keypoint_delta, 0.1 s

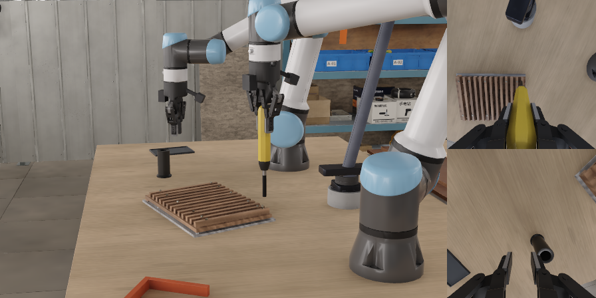R -153 389 1970, 0 100 0, -27 0 -96, 30. L 100 284 1505, 2 100 1, 50 0 -87, 29. Camera 539, 0 23 97, 100 0 0

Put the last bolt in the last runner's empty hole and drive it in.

R500500500 L498503498495500507504500491
